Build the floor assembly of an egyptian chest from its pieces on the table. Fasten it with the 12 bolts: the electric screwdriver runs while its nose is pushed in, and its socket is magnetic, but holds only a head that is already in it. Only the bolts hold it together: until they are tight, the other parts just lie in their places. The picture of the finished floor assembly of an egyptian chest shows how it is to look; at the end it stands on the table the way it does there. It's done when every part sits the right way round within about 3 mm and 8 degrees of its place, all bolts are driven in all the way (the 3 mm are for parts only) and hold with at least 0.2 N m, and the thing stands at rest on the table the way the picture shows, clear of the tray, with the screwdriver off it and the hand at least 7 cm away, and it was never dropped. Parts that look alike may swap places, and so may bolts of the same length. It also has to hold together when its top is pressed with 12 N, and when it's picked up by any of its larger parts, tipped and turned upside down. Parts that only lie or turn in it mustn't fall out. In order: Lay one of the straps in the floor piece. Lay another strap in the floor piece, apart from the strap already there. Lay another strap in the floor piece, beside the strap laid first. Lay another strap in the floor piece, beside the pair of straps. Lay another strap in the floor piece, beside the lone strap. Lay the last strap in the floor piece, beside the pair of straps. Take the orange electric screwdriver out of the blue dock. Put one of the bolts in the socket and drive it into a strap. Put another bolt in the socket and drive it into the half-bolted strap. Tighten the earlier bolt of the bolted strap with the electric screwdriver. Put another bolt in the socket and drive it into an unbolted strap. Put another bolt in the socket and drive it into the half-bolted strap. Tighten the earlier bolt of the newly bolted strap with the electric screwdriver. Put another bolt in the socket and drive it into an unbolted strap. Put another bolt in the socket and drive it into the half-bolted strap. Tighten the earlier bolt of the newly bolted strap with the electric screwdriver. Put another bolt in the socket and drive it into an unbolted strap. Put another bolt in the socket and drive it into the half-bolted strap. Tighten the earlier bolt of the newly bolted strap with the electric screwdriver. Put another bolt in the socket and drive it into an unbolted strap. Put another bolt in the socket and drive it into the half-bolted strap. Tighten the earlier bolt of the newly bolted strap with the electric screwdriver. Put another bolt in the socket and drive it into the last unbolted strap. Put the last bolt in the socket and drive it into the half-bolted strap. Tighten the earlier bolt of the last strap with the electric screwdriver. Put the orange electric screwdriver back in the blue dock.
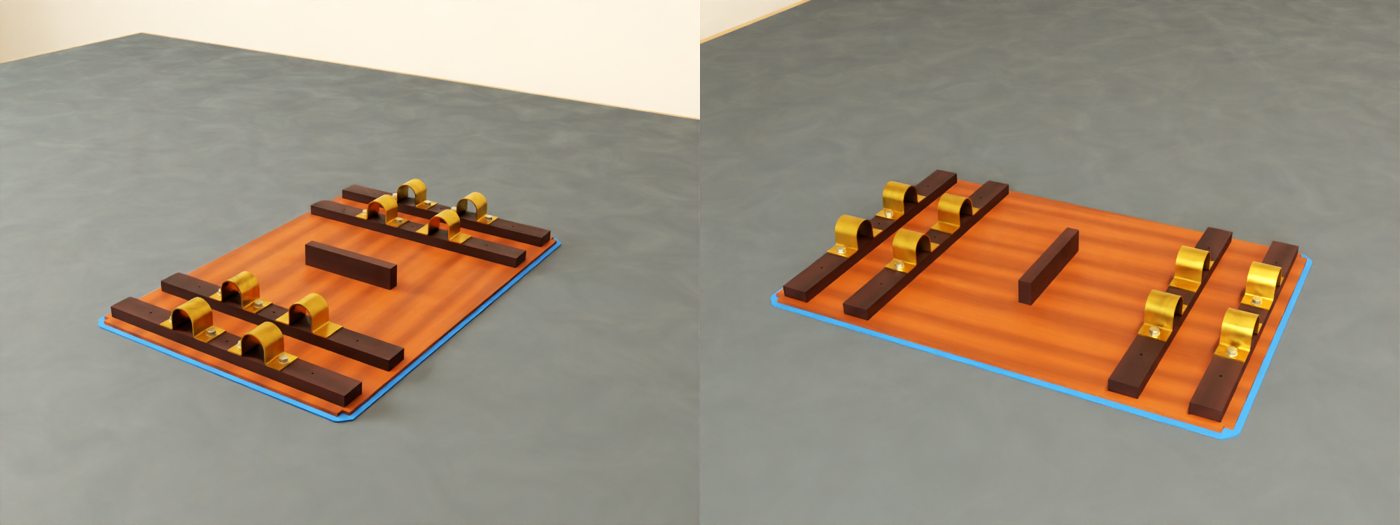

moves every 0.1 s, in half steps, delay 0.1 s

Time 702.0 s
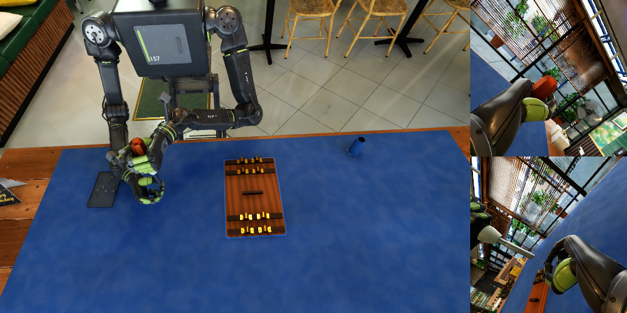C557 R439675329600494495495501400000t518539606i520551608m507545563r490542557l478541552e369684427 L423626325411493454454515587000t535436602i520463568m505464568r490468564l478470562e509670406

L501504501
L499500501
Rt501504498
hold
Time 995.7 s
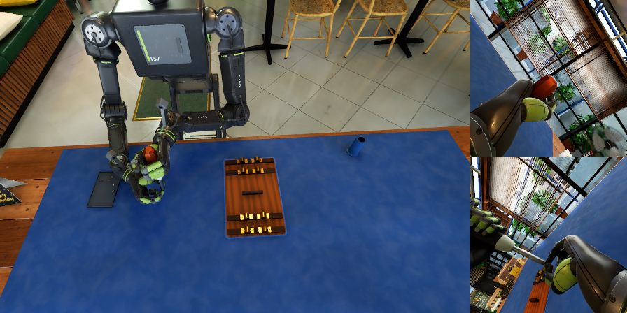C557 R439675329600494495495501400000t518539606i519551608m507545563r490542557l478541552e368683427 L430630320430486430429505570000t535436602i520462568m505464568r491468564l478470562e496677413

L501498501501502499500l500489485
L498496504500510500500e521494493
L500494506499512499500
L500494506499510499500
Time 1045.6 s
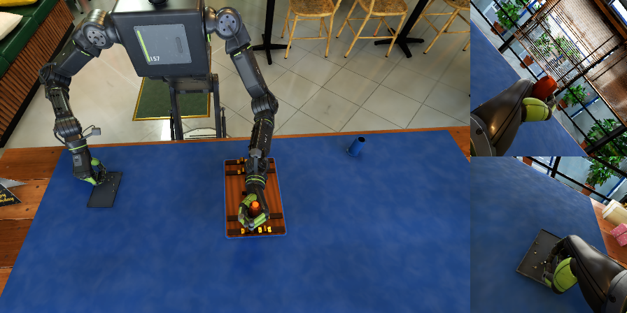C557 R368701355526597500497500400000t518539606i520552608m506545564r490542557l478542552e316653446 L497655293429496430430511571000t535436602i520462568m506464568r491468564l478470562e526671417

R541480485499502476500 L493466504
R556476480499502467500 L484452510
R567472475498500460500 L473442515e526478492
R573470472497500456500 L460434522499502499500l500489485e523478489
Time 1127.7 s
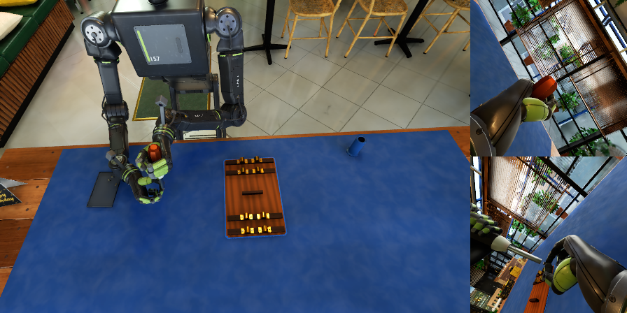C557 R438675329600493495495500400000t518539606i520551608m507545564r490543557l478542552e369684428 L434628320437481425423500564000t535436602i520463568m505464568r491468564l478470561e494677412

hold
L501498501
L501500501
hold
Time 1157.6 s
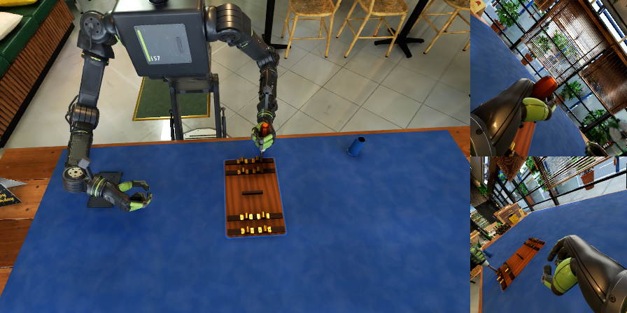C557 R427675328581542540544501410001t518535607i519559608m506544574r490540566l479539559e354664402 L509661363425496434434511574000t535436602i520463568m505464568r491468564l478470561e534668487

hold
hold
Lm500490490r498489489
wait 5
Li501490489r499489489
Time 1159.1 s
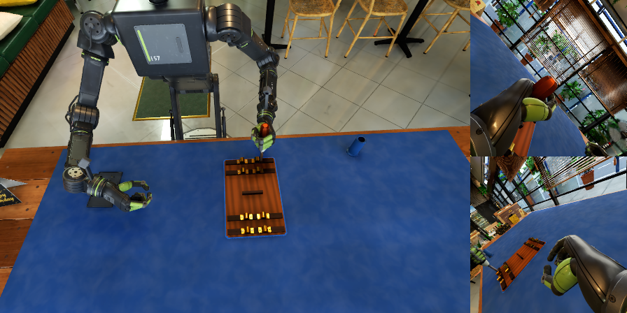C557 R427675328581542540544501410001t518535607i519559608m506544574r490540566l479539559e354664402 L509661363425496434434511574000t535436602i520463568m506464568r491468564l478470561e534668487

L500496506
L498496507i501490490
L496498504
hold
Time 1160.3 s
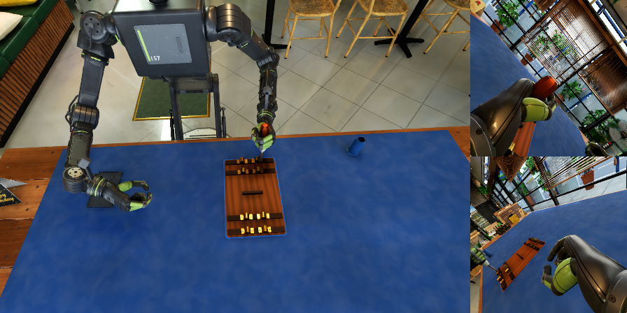C557 R427675328581542540544501410001t518535607i519559608m506544574r490540566l479539559e354664402 L509661363425496434434511574000t535436602i520463568m506464568r491468564l478470561e534668487

L497498503
hold
L496498501
L497498500
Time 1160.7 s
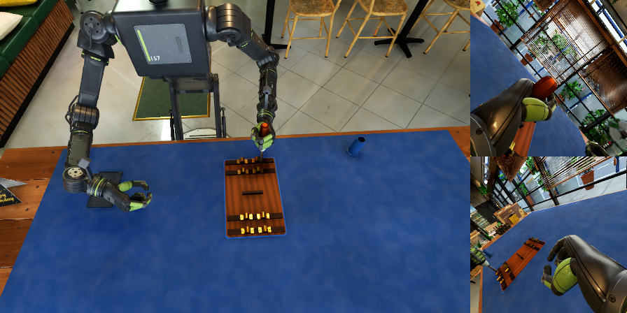C557 R427675328581542540544501410001t518535607i519559608m506544574r490540566l479539559e354664402 L508661363425496434434511574000t535436602i520463568m505464568r491468564l478470561e534668487

Lm500490491
L500498500
hold
hold
hold
L500500503
hold
hold
Lm500490490
hold
hold
Lr498489489
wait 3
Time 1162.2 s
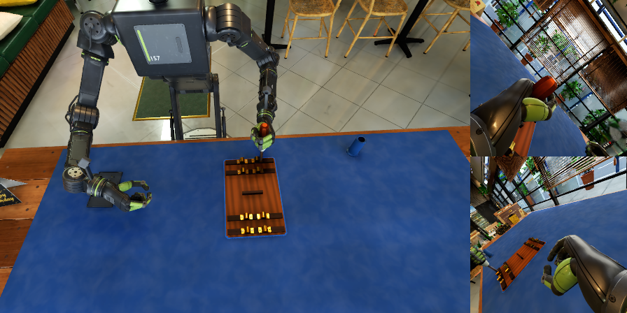C557 R427675328581542540544501410001t518535607i519559608m506544574r490540566l479539559e354664402 L508661363425496434434511574000t535436602i520463568m505464568r491468564l478470561e534668487

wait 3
Lr499489489
L500498500
hold
L501496501
L500494503
hold
L499494501
hold
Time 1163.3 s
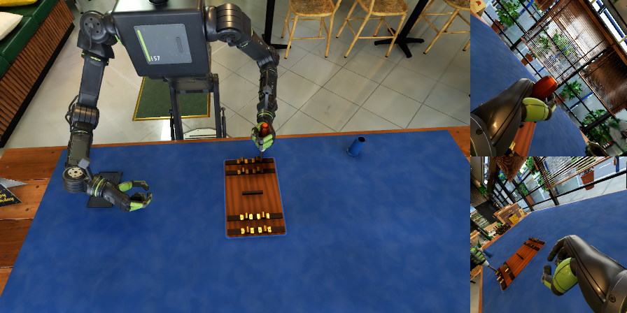C557 R427675328581542540544501410001t518535607i519559608m506544574r490540566l479539559e354664402 L509661363425496434434511574000t535436602i520463568m505464568r491468564l478470561e534668487

hold
hold
hold
hold
hold
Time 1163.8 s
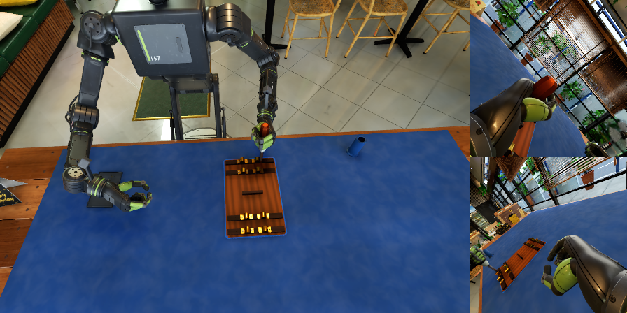C557 R427675328581542540544501410001t518535607i519559608m506544574r490540566l479539559e354664402 L509661363425496434434511574000t535436602i520463568m505464568r491468564l478470561e534668487

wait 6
L499498501
hold
L499498501
Lm500490491
L500498503
L501498504r499488490
L500498506
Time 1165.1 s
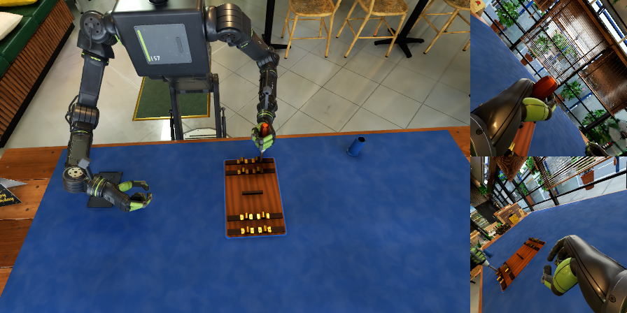C557 R427675328581542540544501410001t518535607i519559608m506544574r490540566l479539559e354664402 L509661363425496434434511574000t535436602i520463568m506464568r491468564l478470561e534668487

L496498504
hold
L496498501
L497498500
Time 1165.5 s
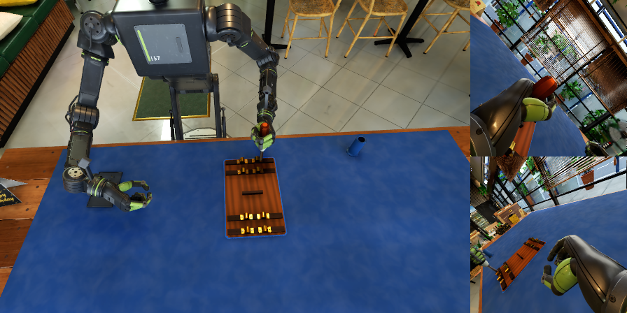C557 R427675328581542540544501410001t518535607i519559608m506544574r490540566l479539559e354664402 L508661363425496434434511574000t535436602i520463568m506464568r491468564l478470561e534668488

L499498499
L501498499
hold
L501498501i500490489
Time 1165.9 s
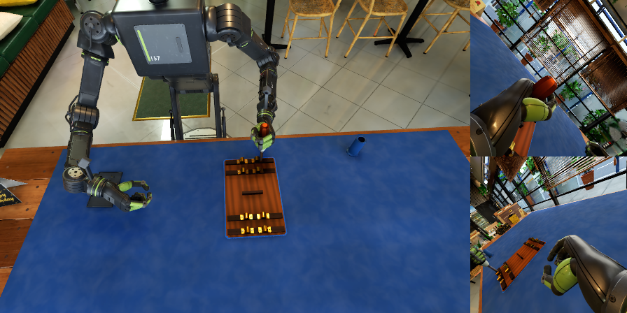C557 R427675328581542540544501410001t518535607i519559608m506544574r490540566l479539559e354664402 L508661363425496434434511574000t535436602i520463568m506464568r491468564l478470561e534668487

L500498503
L498498504
Lr498489489
L497498503
L497498500i501490489
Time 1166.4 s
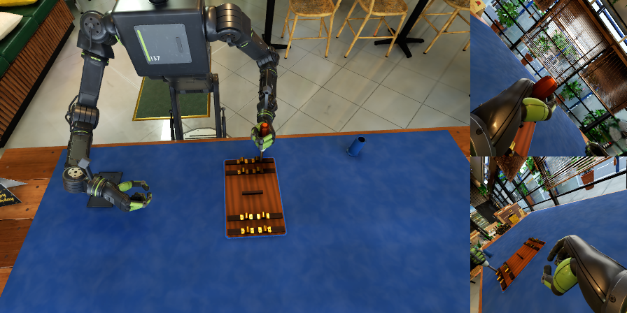C557 R427675328581542540544501410001t518535607i519559608m506544574r490540566l479539559e354664402 L508661363425496434434511574000t535436602i519463568m506464568r491468564l478470561e534668488

Lm500490490
hold
L500498500
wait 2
Li502490490r499489489
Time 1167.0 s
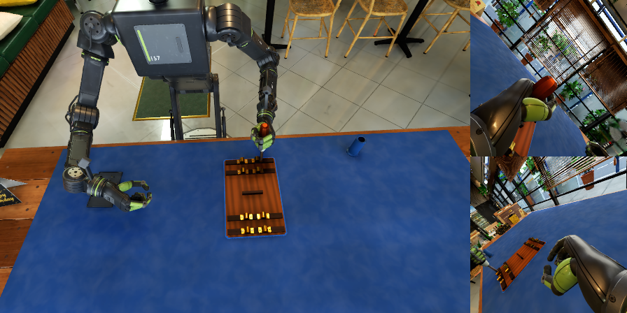C557 R427675328581542540544501410001t518535607i519559608m506544574r490540566l479539559e354664402 L508661363425496434434511574000t535436602i520463568m505464568r491468564l479469562e534668487

hold
hold
Ll500489485
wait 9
Lm499490491
Li501490489r499488490
L499500501
L499502501l499490485
L499504501
L499506501
L499508501
L500508500
hold
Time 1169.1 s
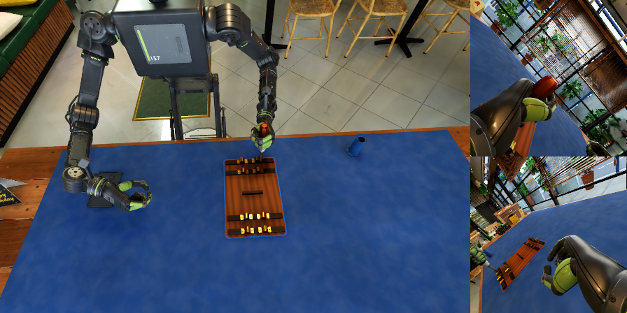C557 R427675329581542540544501410001t518535607i519559608m506544574r490540566l479539559e354664402 L508662363425497434434512575000t535436602i520463568m505464568r491468564l478470561e534668487

Lm500490490
hold
hold
Li500490490
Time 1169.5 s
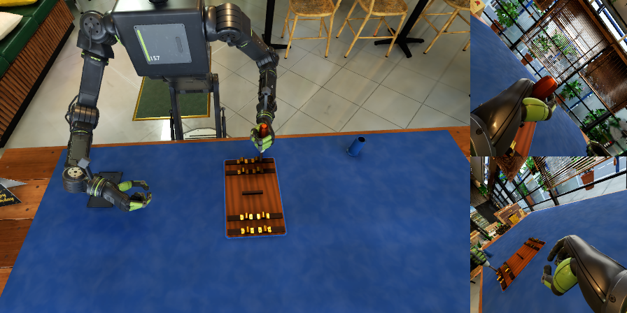C557 R427675329581542540544501410001t518535607i519559608m506544574r490540566l479539559e354664402 L508662363425497434434511575000t535436602i520463568m505464568r491468564l478470561e534668487

Lr498489489
hold
hold
hold
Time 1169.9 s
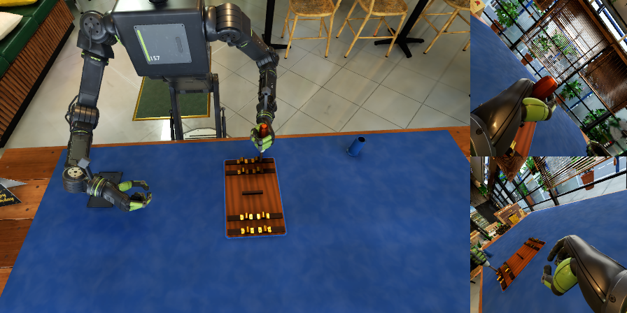C557 R427675329581542540544501410001t518535607i519559608m506544574r490540566l479539559e354664402 L508662363425497434434511575000t535436602i519463568m505464568r491468564l478470561e534668487

Li501490490
L501500501
L501496501
hold
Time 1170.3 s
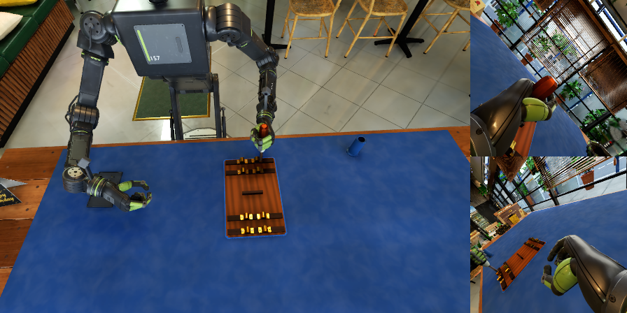C557 R427675329581542540544501410001t518535607i519559608m506544574r490540566l479539559e354664402 L508662363425497434434511574000t535436602i520463568m505464568r491468564l478470561e534668487

L503498503
Li502490490r499489489
Lm500490491l500490485
hold
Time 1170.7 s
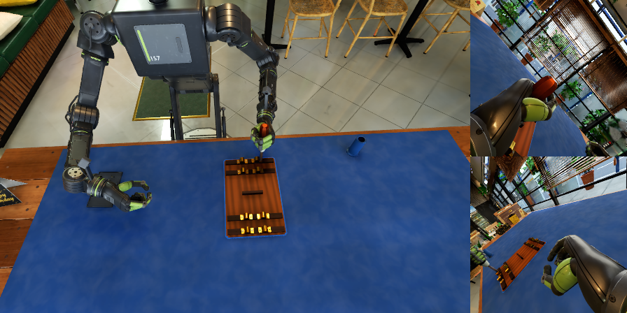C557 R427675328581542540544501410001t518535607i519559608m506544574r490540566l479539559e354664402 L508662363425496434434511574000t535436602i520463568m505464568r491468564l478470561e534668487

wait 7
Li501490490
hold
hold
hold
R496500504499502501500t499490500i498510500
R488502511497508506500t499489500 L501500501501498499500
R475506523497516514500t499492500 L501500501500494497500
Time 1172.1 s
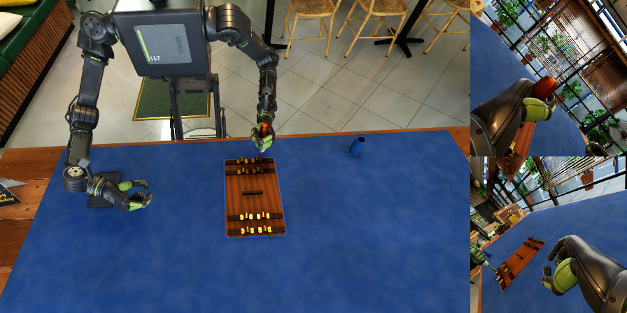C557 R427675329582543539543501409009t517530607i518564608m506544574r490540566l479539559e353664402 L508662363425496434434511574000t535436602i520463568m506464568r491468564l478470561e534668487

R459512539497528523500t498486503i498513502 L501498501499492499500
R445516550496538528500t499493500i499508499 L504492502500492500500
R439516558498542532500t498488507i498515511 L503484503
R439518561499544534500t499495502i499504503 L501476501
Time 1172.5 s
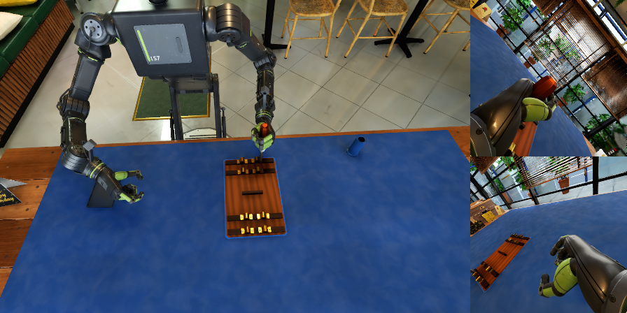C557 R415680338577562515516505401030t516516609i515579612m506544575r490540566l479539559e335663419 L509661362429495430430511571000t535436602i520463568m505464568r491468564l478470561e531670488

R440520562503544533500t500492509i500510512 L500470503500498497500
R438520559508546534500t500489511i500510509 L499474501
R438520556510546534500t499489511 L497482500r499488490
R438522554513546534500t502493506 L499488499
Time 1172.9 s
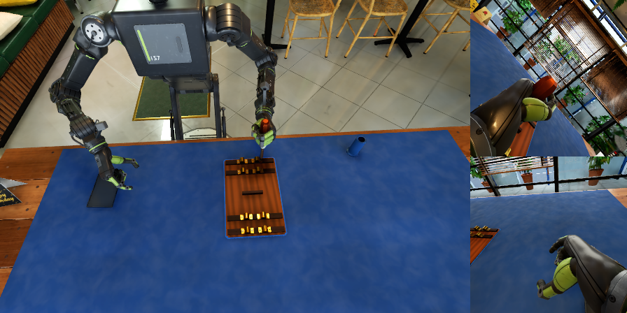C557 R403684349563577496485508401048t515505621i515592624m506544574r490540566l479539559e327661430 L509656363429496430430512570000t535436602i520463568m505464568r491468564l478470561e532669488

R436522552518548533500t501499502 L500492500
R438524551520548530500t500499500 L500494500
R439526549523546527500
R447526545523540525500 Li500490489m500490490
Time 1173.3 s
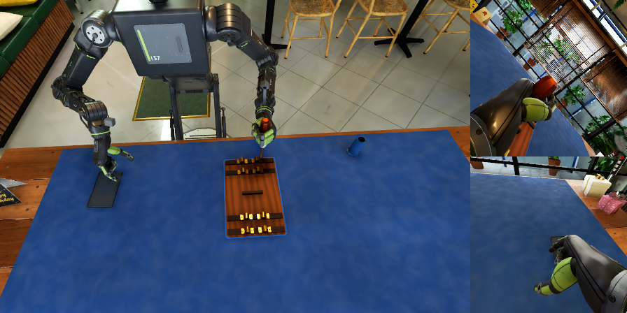C557 R389689360541590488450512414052t516501624i515593625m506544574r490540566l479539559e325662437 L509655363429496430430512570000t535436602i520463568m505464568r491468564l478470561e533668488

R457526536519532520500
R470524523515522513500
R486520511510510507500 Lr499489489
R496512504
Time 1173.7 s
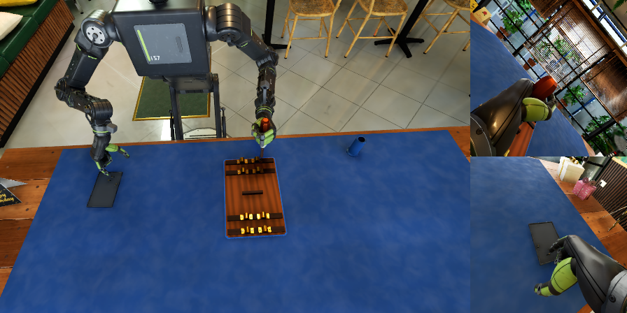C557 R380695367528596492432514428053t515500624i515593625m506544574r490540566l479539559e327665438 L509655363429496430430512570000t535436602i519463568m506464568r491468564l478470561e533668488

R499506501 Li501490490
hold
R499500499500502500500
hold
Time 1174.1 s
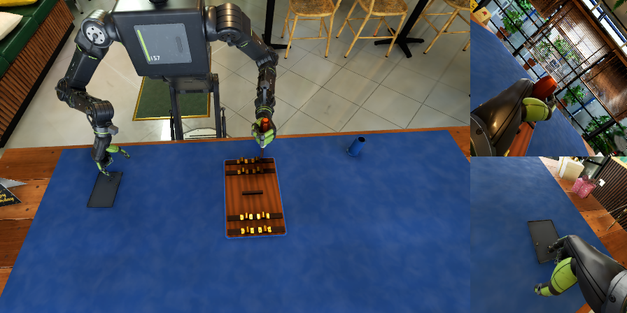C557 R380696367527596493432514428053t515500624i515593625m506544574r490540566l479539559e327665438 L509655363429495430430512570000t535436602i520463568m506464568r491468564l478470561e533668488

hold
R500500500 Li502490489
hold
hold
hold
hold
Lr498489490
hold
Li501490490
hold
hold
hold
hold
hold
hold
hold
hold
hold
Lr499489489
hold
hold
Lm499490491
hold
hold
hold
hold
Lm500490491
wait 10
Lr499488490
hold
Lm500490490
hold
hold
hold
hold
hold
hold
Lr499489489
hold
hold
hold
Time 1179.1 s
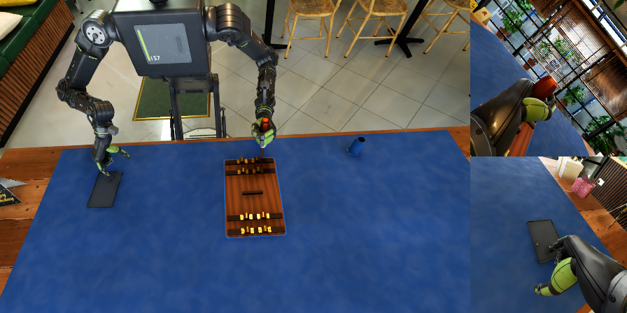C557 R380696367527596492431514429053t515500624i515593625m506544574r490540566l479539559e328665438 L509655363429495430430512570000t535436602i520463568m506464568r491468564l478470561e533669488

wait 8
Li500490490
hold
hold
Lr498489489
hold
Li501490489
Lm501490491
hold
hold
Li502490490
Lm500490491
hold
hold
R499500501
R500504506 Lr499488490
R500510508 Lm499490491
R501516510
R500518508
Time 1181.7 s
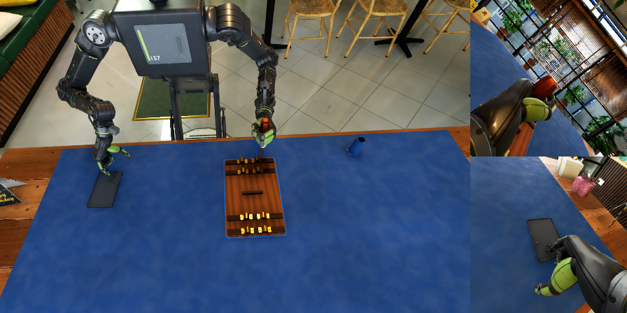C557 R380698368527596492431514429053t515500624i515593625m506544574r490540566l479539559e328665439 L509655363429495430430512570000t535436602i520463568m505464568r491468564l478470561e533669488

R500512503
R497506497
R497502491
R496500487 Lm500490490
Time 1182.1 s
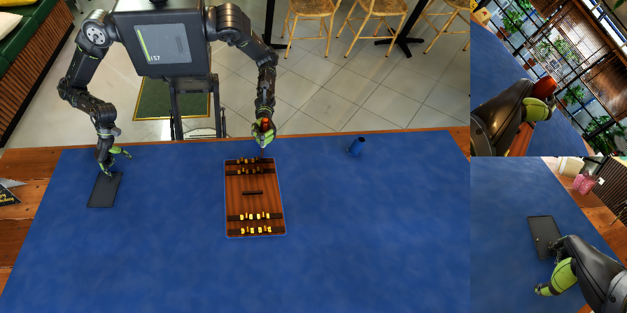C557 R380700368527596492431514429053t515500624i515593625m506544574r490540566l479539559e328665441 L509655363429495430430512570000t535436602i520463568m505464568r491468564l478470561e533669488

R498500486 Lr499489489
R500498486
R503498486 Li501490489
R507500487
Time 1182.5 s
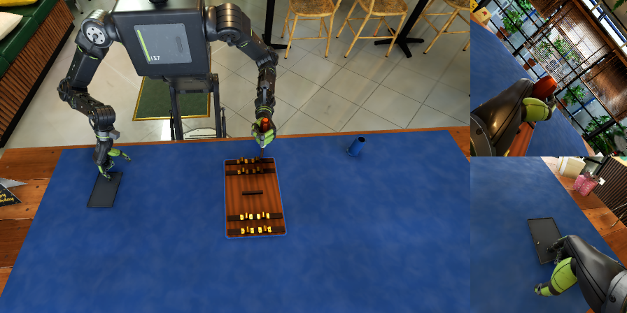C557 R380700365527596492431514429053t515500624i515593625m506544574r490540566l479539559e328666439 L509655363429496430430512570000t535436602i520463568m505464568r491468564l478470561e533669488

R509500489
R510498490
R511498495
R511500497
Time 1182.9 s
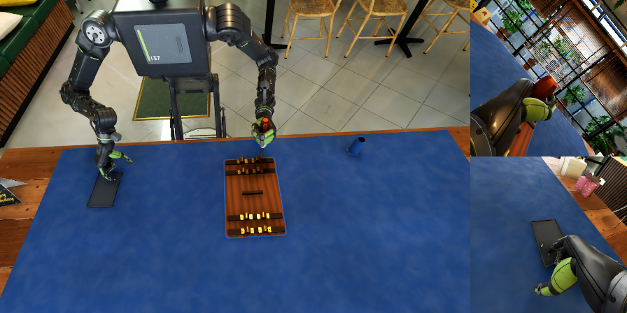C557 R382700363527596492431514429053t515500624i515593625m506544574r490540566l479539559e331668436 L509655363429496430430512570000t535436602i520463568m505464568r491468564l478470561e533669488

R510500499
R506498500t500504499i500494496
R503492500t501510494i501487485 Li501490490
R500486500t501514484i501487483
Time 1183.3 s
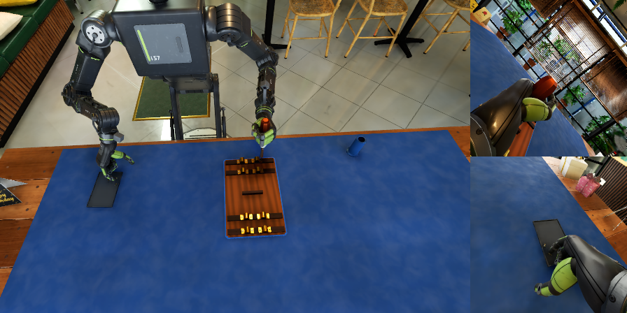C557 R384700363527596492431514429048t515503623i515588623m506544574r490540566l479539559e332669435 L509655363429495430430512570000t535436602i520463568m505464568r491468564l478470561e533669488

R499482499500498500500t500511484i501490488
R496484496499496501500t500510489i501490496e490490490
R492492494496496504500t500510496i501490499
R489500494494494506500t501511499i501488500
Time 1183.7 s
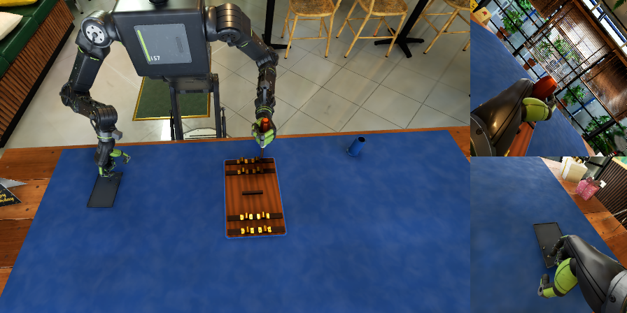C557 R383697362526596492432512428024t516518607i517572608m506544574r490540566l479539559e332668434 L509655363429495430430512570000t535436602i520463568m505464568r491468564l478470561e533669488

R489506494494492506500t501509500i501489500
R487508493494492506500t501506500i501495500
R487510493494494506500t501504500i501496500
R487512493494494506500t500506500i500498500
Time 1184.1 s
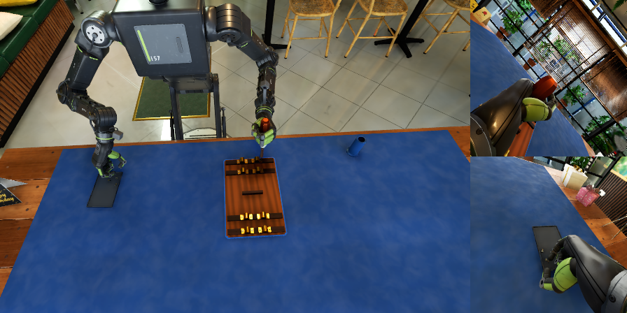C557 R381698361523597489436506424008t517529607i518561608m506544574r490540566l479539559e329666435 L509655363429495430430512570000t535436602i520463568m505464568r491468564l478470561e534669488

R489514494496494504500t500498498i501495498m500500499r500500499
R489514494494494503500t501507495i502489494m500500497r500500497l500500498
R490514496494494503500t502514492i504484490m500500497l501500497
R494510497t502515493i503486492m500500497r500500497
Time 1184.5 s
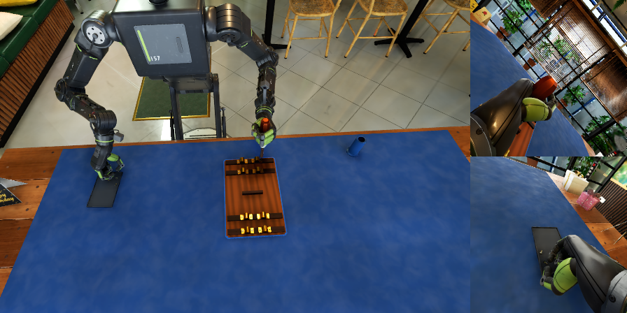C557 R378702359520597486439501421000t518535604i520552604m506544572r490540564l479539558e327664437 L509655363429495430430512570000t535436602i520463568m505464568r491468564l478470561e534669488

R497504497t501509497i501495498m500500497r500500497l501501497
R499500499t499496504i498509505m500500502r500500502l500500502 Lm500490491
Rm500500502r500500502l500500504
Rr500501503
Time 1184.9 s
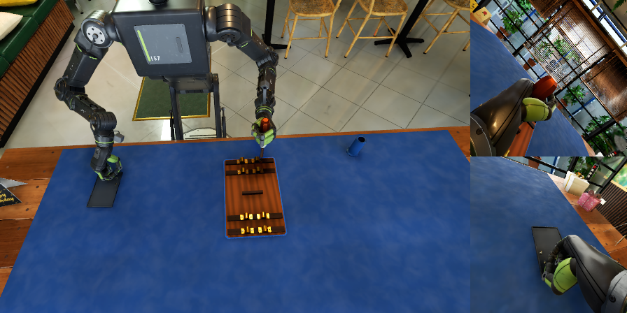C557 R378703359520597486440500420000t518538605i519554606m507544571r490540563l479539557e326664438 L509655363429496430430512570000t535436602i520463568m505464568r491468564l478470561e534669488

Rm500500502r500500502
hold
hold
hold
hold
Lr498489490
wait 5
R499502499
R496506496499498501500
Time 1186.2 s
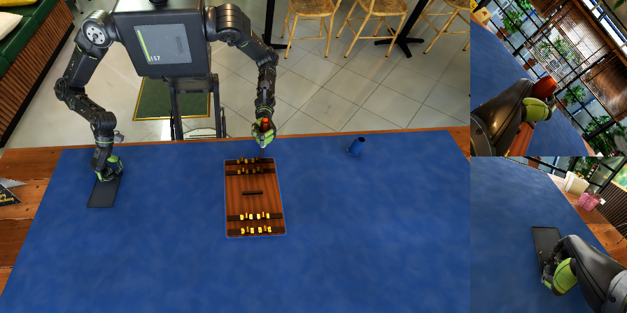C557 R377703358520597486440500420001t517535607i518559608m507544574r490540566l479540560e326664438 L509655363429495430430512570000t535436602i520463568m506464568r490468564l478470561e534669488

R494510494
R493514493500496500500 Lr499489489
R496514493
R499510496
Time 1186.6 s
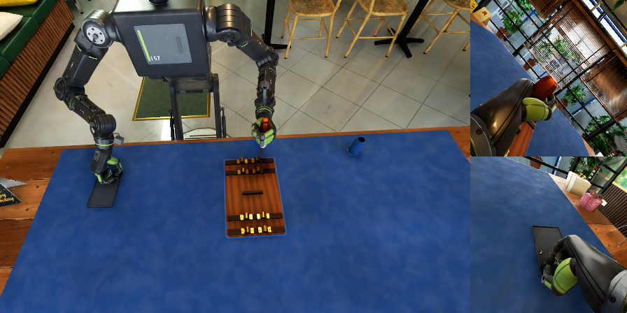C557 R376706357520597486442500419001t517535607i518559608m507544574r490540566l479540560e326664439 L509655363429495430430512570000t535436602i520463568m506464568r491468564l478470561e534669488

R500506500
R500504500
Lm500490490
hold
hold
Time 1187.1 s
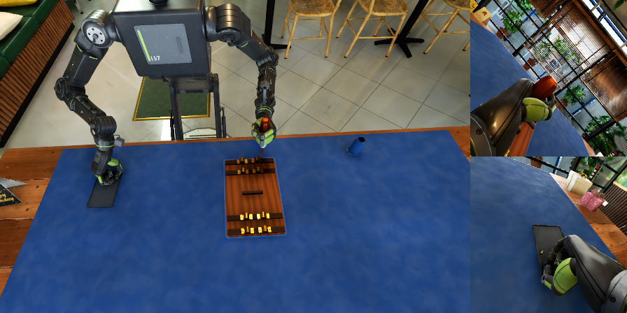C557 R376707357520597486442500419001t517535606i518559607m507544574r490540566l479540560e326664439 L509655363429495430430512570000t535436602i520463568m506464568r491468564l478470561e534669488

hold
hold
hold
Ri500500499
hold
R500502500
hold
R500504500i500500501
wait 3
R500502500
Rt500504501i500495500
Lm499490491
Ri501495500
Rt500502500i501495500
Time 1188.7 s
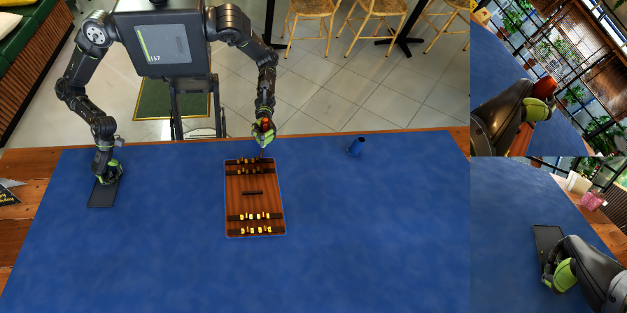C557 R377707357520597486442500419000t518538606i519555608m507544574r490540566l479540560e327664439 L509655363429495430430512570000t535436602i520463568m505464568r491468564l478470561e534669488

R497502500
Rt500503500 Lr499488490
Rt500500499i500499499l500500499
Rt500501499i500498499m500500498r500500498l500500498
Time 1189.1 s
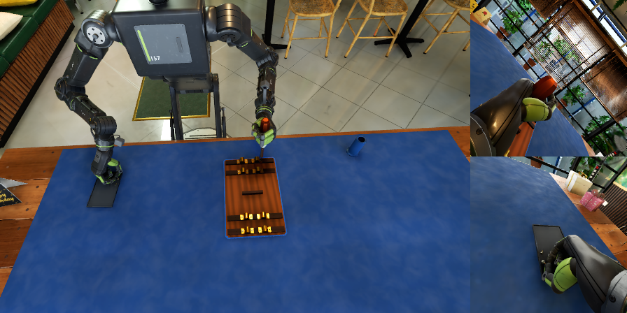C557 R376707357520597486442500419000t518540606i520551608m507544574r490540566l479540560e326664439 L509655363429495430430512570000t535436602i520463568m505464568r491468564l478470561e534669488

Lm500490490
R500502500m500500497r500500497l500500498
hold
hold
